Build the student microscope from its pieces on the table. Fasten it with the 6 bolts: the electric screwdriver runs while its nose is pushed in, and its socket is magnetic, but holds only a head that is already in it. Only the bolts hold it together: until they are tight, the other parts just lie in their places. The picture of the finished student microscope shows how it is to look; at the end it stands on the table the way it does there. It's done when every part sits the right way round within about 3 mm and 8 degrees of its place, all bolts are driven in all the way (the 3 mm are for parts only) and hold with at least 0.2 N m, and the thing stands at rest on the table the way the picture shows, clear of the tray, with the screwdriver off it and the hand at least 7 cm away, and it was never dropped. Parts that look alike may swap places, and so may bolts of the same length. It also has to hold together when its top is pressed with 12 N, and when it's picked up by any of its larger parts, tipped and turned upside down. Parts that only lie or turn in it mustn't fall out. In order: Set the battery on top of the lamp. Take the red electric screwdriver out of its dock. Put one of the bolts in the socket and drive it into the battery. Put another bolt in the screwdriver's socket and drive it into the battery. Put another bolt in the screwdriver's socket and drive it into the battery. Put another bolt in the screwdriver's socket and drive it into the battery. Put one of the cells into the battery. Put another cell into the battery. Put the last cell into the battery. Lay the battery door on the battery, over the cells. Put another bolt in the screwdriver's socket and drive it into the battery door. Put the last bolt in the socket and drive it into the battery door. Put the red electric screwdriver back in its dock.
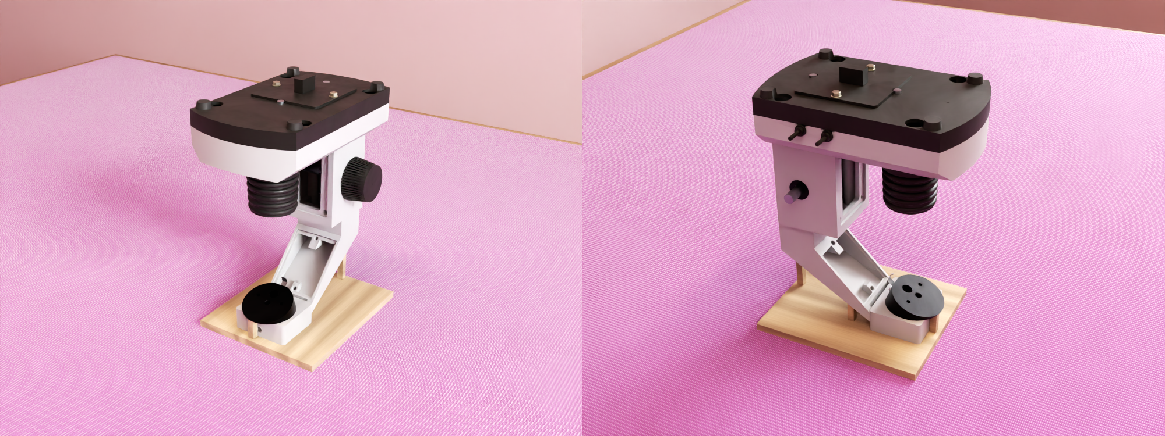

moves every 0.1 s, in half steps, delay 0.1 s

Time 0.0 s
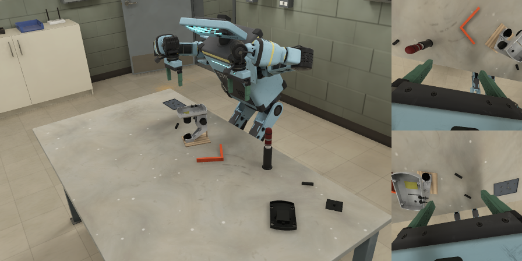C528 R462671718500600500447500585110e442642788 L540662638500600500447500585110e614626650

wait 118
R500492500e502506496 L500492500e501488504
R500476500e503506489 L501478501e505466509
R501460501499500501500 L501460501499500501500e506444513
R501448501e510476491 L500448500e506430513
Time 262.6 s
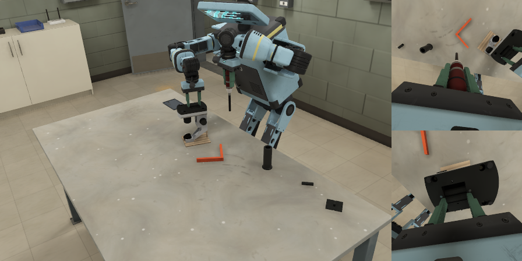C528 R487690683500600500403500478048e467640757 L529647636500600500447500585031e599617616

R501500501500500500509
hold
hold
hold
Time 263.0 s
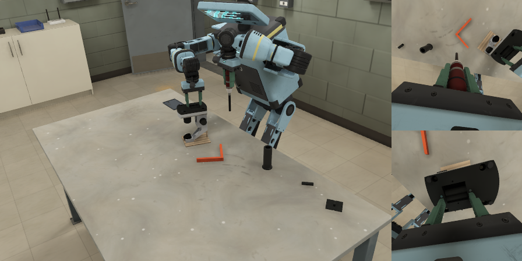C528 R487690683500600500403500478057e467640757 L529647636500600500447500585031e599617616

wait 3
R500498500
R500496500
R501490501
R505482503500504500500
R512474508500508500500
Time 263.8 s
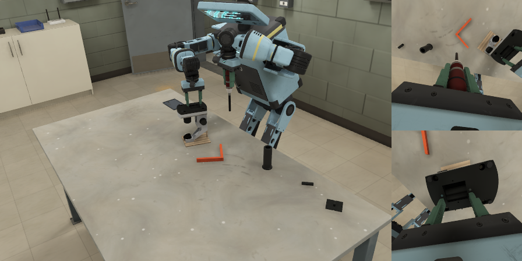C528 R487689683500600500402500478057e467639757 L529647636500600500447500585031e599617616

R527472519500516500500
R545476532500526500505
R561482545500534500500
R571488549501538499500e492492512
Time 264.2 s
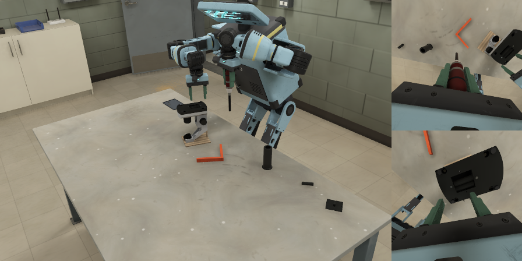C528 R495683688500600499400500493062e466637759 L529647636500600500447500585031e599617616

R570492548501538499500
R559494542501534499500
R542496529500526500500
R524498518500518500500
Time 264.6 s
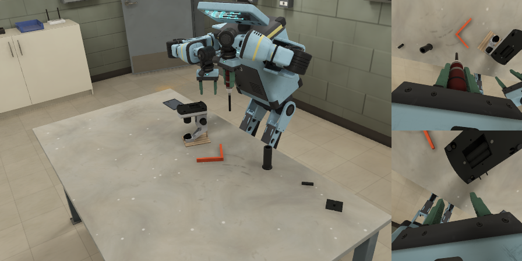C528 R508681698500600500402500519062e465636761 L529647636500600500447500585031e599617616

R512500508
hold
hold
hold
hold
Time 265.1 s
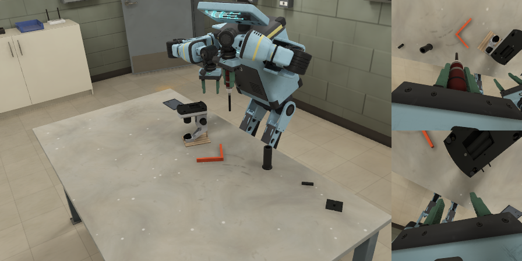C528 R510681699500600500403500525062e465636761 L529647636500600500447500585031e599617616

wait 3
B500501500
B500503500
B500505500
B500507500
B500509500
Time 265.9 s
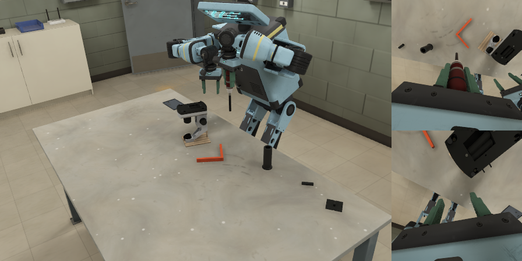C528 R511681698500600500403500524062e465636760 L530647635500600500447500585031e600617615

B500512500
B500514500
B500516500
B500517500
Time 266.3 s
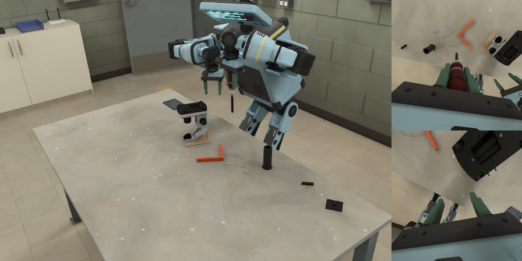C528 R514681694500600500403500524062e468636756 L532647631500600500447500585031e602617611

B500519500
B500521500
B501524500
B501526500
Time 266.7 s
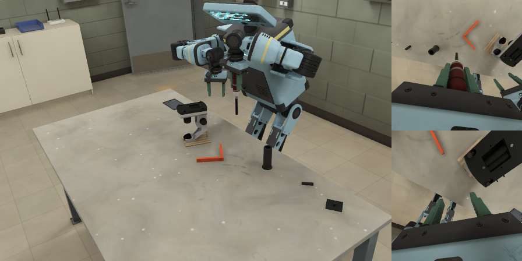C528 R518681688500600500403500524062e472636749 L536647625500600500447500585031e607617604

B500527500
B500528500
B500530500
B500531500
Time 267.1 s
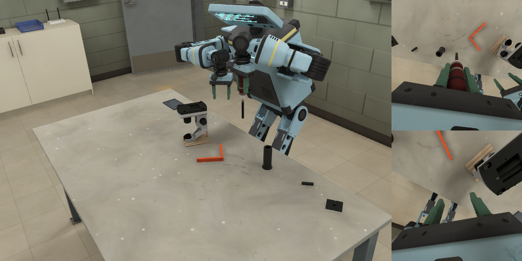C528 R524681677500600500403500524062e478636739 L543647614500600500447500585031e613617594

B500533500
B500534500
B501535499
B501536499
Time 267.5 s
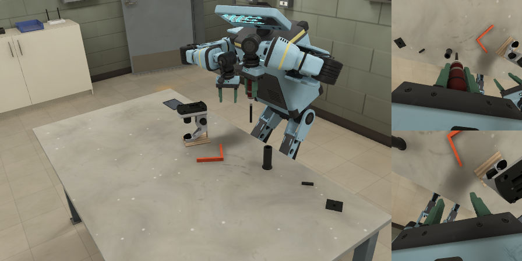C528 R531681666500600500403500524062e486636727 L550647603500600500447500585031e620617582

B500537500
B500538500
B500539500
B500540500
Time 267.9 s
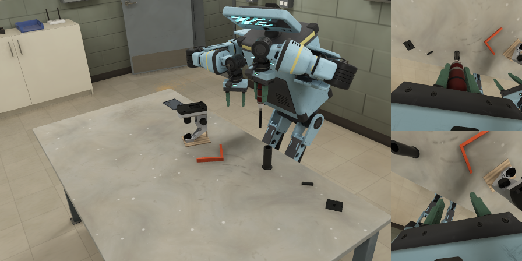C528 R540681652500600500403500525062e494636714 L558647589500600500447500585031e628617569

B500540500
B501541500
B501541500
B500541500
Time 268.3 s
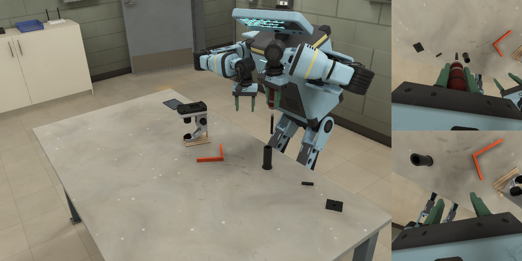C528 R549681637500600500403500525062e503636699 L567647574500600500447500585031e637617554

B500541500
B500541500
B500541500
B500540500
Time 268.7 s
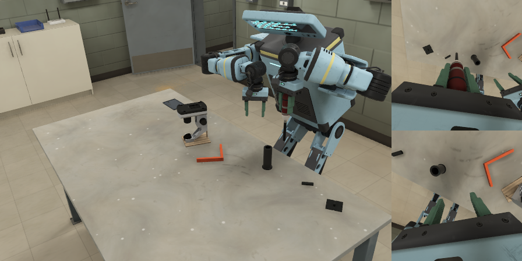C528 R558681622500600500403500525062e512636684 L577647559500600500447500585031e647617539

B501540500
B501539500
B500539500
B500538500
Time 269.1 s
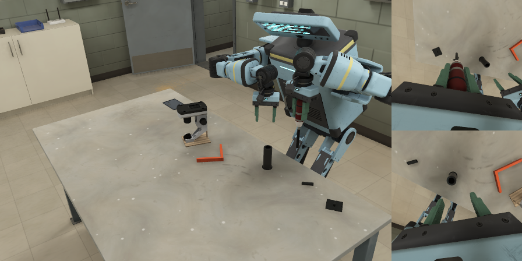C528 R567681607500600500403500525062e521636669 L586647544500600500447500585031e656617524

B500538499
B500537499
B501535500
B501534500
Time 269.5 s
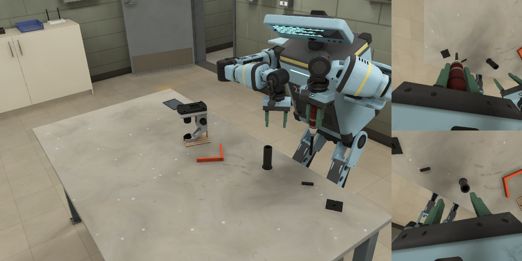C528 R576681594500600500403500525062e530636655 L594647531500600500447500585031e664617510

B500533500
B500531500
B500530500
B500528500
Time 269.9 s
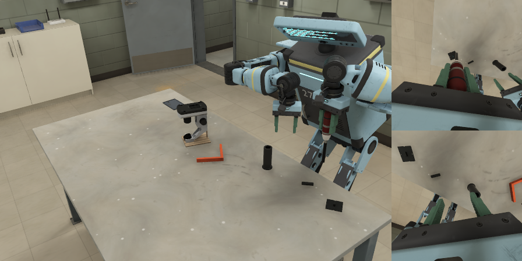C528 R583681581500600500403500525062e537636643 L602647518500600500447500585031e671617498

B500527500
B500525500
B500524500
B500522500
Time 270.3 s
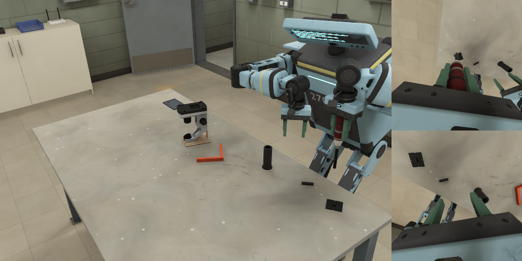C528 R589681572500600500403500525062e544636633 L608647509500600500447500585031e678617488

B501519500
B501517500
B500516500
B500514500
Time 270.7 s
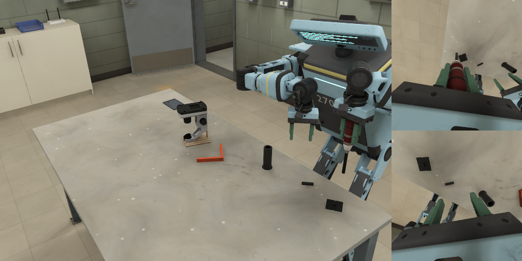C528 R594681564500600500403500525062e548636626 L612647501500600500447500585031e682617481

B500511500
B500509500
B500507500
B500505500
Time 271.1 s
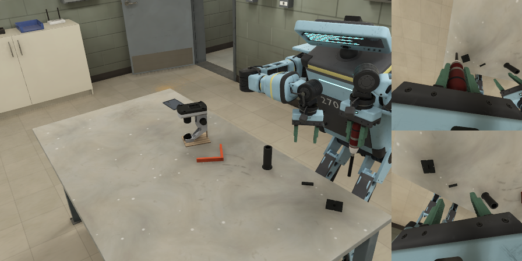C528 R596681560500600500403500525062e551636622 L615647497500600500447500585031e685617476

B500503500
hold
hold
hold
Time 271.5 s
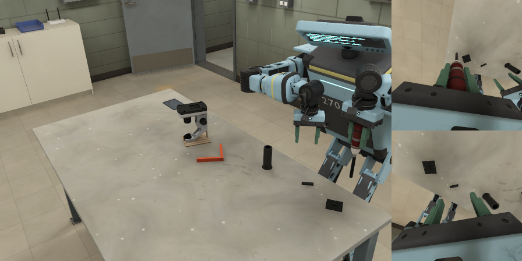C528 R597681559500600500403500525062e552636620 L616647495500600500447500585031e686617475

hold
hold
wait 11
R501504501
R504516502
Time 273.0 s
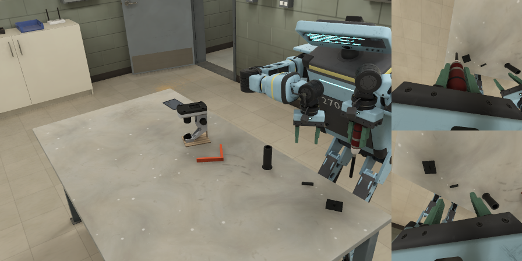C528 R597681559500600500403500525062e552636620 L616647496500600500447500585031e685617475

R507534505
R514556509
R519574512
R520588514
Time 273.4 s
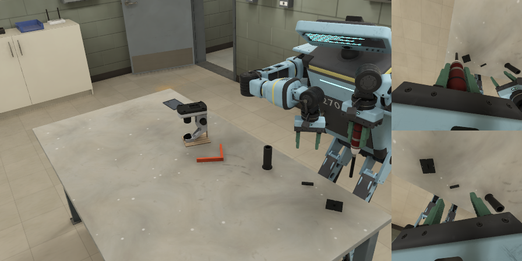C528 R599691560500600500403500525062e551640620 L616647496500600500447500585031e686617475

R520594514
R522596515
R522594515e508546500
R519588512
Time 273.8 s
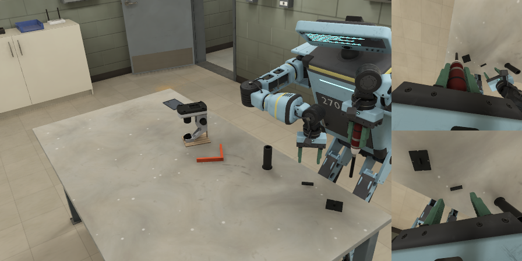C528 R604711563500600500403500525062e552652621 L616647496500600500447500585031e685617475

R515580511
R512568508
R507554505
R501536501
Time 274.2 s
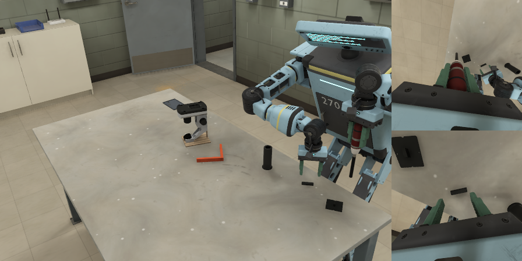C528 R607727565500600500403500525062e555661621 L616647496500600500447500585031e685617475

R499522501
hold
hold
hold
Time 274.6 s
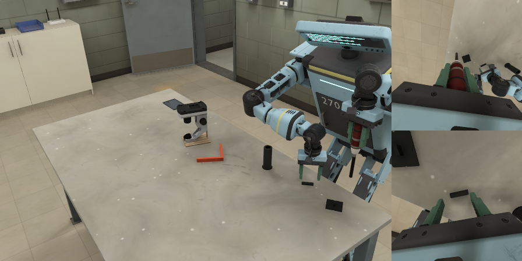C528 R607731565500600500403500525062e555664622 L616647496500600500447500585031e685617475

hold
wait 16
R500504500
R499508501500500500503
R496512504
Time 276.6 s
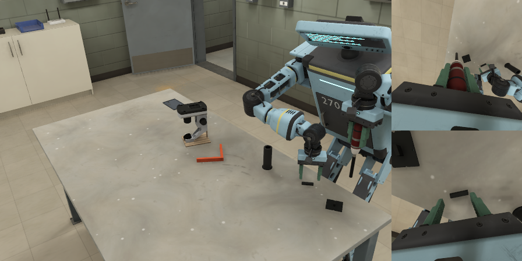C528 R607732565500600500403500525062e555664622 L616647496500600500447500585031e685617475

R493518504501500501497
R494520505
R498520504500498500496
R499516501
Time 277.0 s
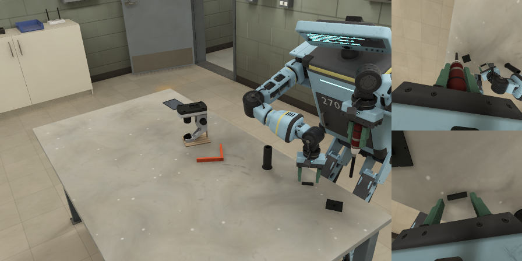C528 R606735566500600500403500525058e556666623 L616647496500600500447500585031e685617475

R500510500
hold
hold
R500500500500500500497
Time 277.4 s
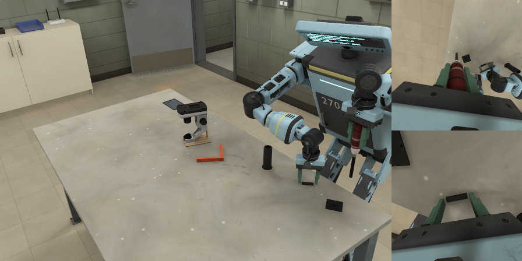C528 R606737566500600500403500524058e556667623 L616647496500600500447500585031e685617475

R500500500500500500497
R500500500500500500497
hold
R500500500500500500497
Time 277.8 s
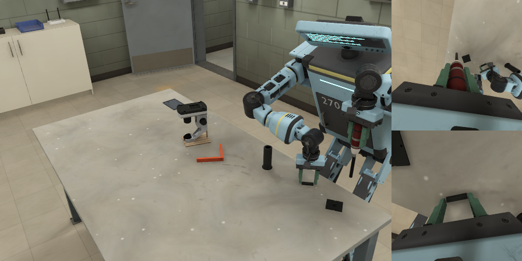C528 R606737566500600500403500524052e556667623 L616647496500600500447500585031e685617475

hold
R500500500500500500497
hold
R500500500500500500497
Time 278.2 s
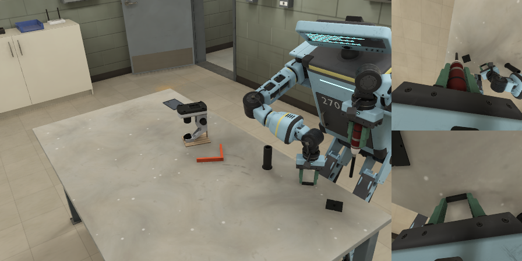C528 R606737566500600500403500524048e556667623 L616647496500600500447500585031e685617475

R500500500500500500497
R500500500500500500497
R500500500500500500497
R500500500500500500497
R500500500500500500497
R500500500500500500497
R500500500500500500497
R500500500500500500497
R500500500500500500497
R500500500500500500497
R500500500500500500497
R500500500500500500497
R500500500500500500497
R500500500500500500497
R500500500500500500497
R500500500500500500497
R500500500500500500497
R500500500500500500497
R500500500500500500497
R500500500500500500497
R500500500500500500497
R500500500500500500497
R500500500500500500497
R500500500500500500497
R500500500500500500497
R500500500500500500497
R500500500500500500497
R500500500500500500497
R500500500500500500497
R500500500500500500497
R500500500500500500497
R500500500500500500497
R500500500500500500497
R500500500500500500497
R500500500500500500497
R500500500500500500497
R500500500500500500497
R500500500500500500497
R500500500500500500497
R500500500500500500497
R500500500500500500497
R500500500500500500497
R500500500500500500497
R500500500500500500497
R500500500500500500497
R500500500500500500497
R500500500499500501497
R500500500499500501497
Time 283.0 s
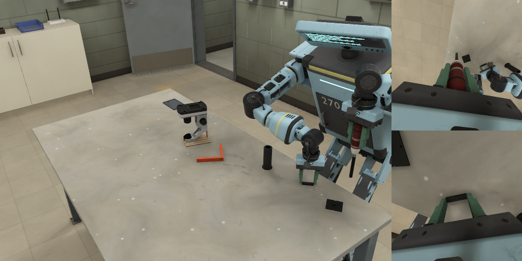C528 R606737566500600501403500524048e556667623 L616647496500600500447500585031e685617475

hold
hold
R501500501501502499497
R501500501501500499497
R500500500500500500500
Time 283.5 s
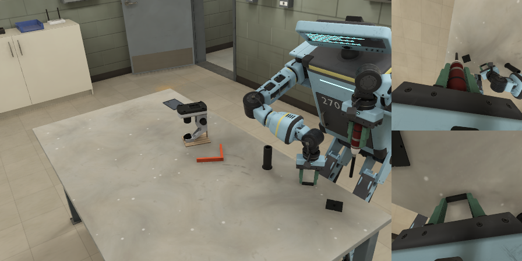C528 R606737566500600500403500524048e556667623 L616647496500600500447500585031e685617475

R500500500499500501497
hold
hold
hold
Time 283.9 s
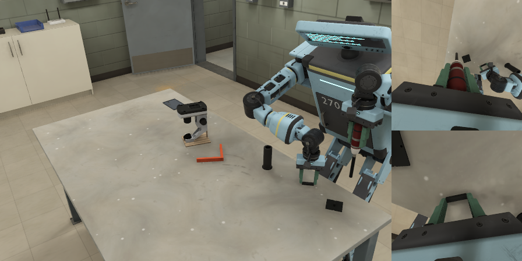C528 R606737566500600500403500524048e556667623 L616647496500600500447500585031e685617475

R500500500501500499497
R500500500501500499497
R500500500500500500497
R500498500
R500490500
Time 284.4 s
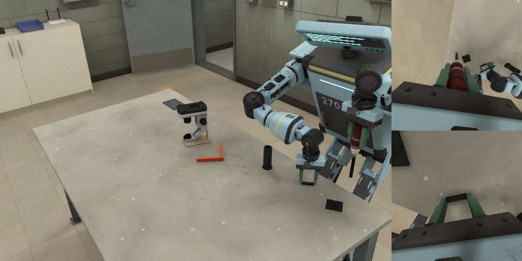C528 R606737566500600501403500524048e556667623 L616647496500600500447500585031e685617475

R499480501500502500500e494484500
R493466507500506500500
R482452516500514500500
R469440528500524500500
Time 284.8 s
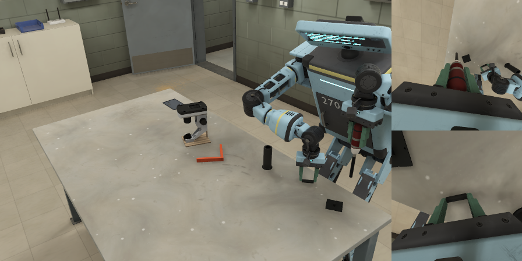C528 R605733567500600500403500526048e555664623 L616647496500600500447500585031e686617475

R457432539499534499500
R449430548500540500500e461460562
R446430551501542499500
R446430551501544499500
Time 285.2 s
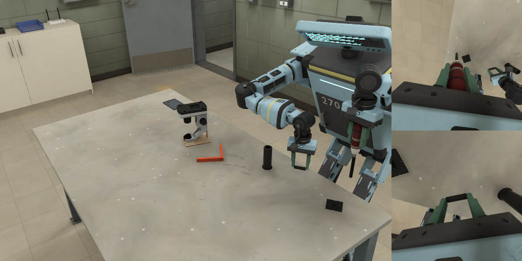C528 R597719575500600499412500548048e547657634 L616647496500600500447500585031e686617475

R445430552500544500500
R445430552501544501500
R445428552503544500500
R445430552501544499500e489454574
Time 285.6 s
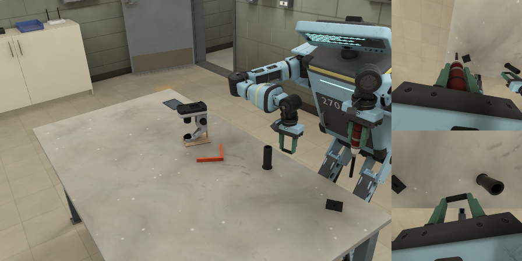C528 R585704586500600499432501574048e542649650 L616647496500600500447500585031e686617475

R446430554500544500500
R446430554500544500500
R446432554501544499500
R442442555503544500500
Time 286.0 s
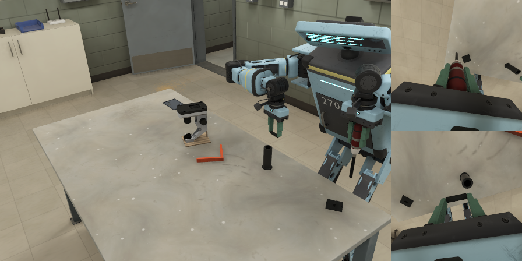C528 R573688597500600499460501592048e540640667 L616647496500600500447500585031e685617475

R439454557501542501500
R433472563500542500500
R428486567500544500500e524492583
R425496569500544500500
